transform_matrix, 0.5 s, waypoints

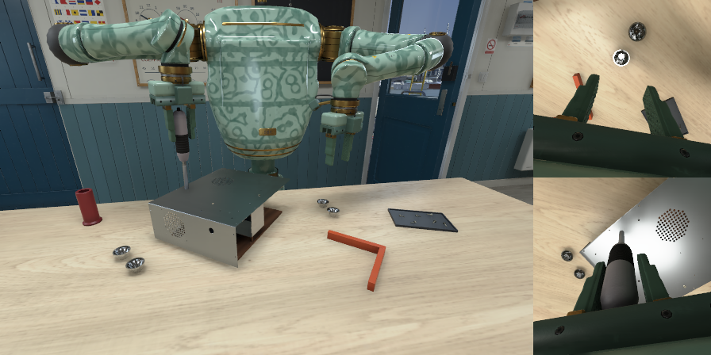R 360 -238 253, -8 -5 -100, -50 86 0, 36. L 369 158 176, -4 -2 -100, -47 88 0, 54. Base. Camera 981 -118 364, -93 12 -35, 14 99 -1
right matrix: -0.861 -0.502 -0.081 0.360 -0.500 0.865 -0.048 -0.238 0.094 -0.001 -0.996 0.253; gripper: 0.036
left matrix: -0.884 -0.466 -0.038 0.369 -0.465 0.885 -0.017 0.158 0.042 0.003 -0.999 0.176; gripper: 0.054
base: 0.000 0.000 0.000

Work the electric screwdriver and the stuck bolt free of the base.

right matrix: -0.663 -0.746 -0.063 0.357 -0.742 0.666 -0.070 -0.235 0.094 0.000 -0.996 0.252
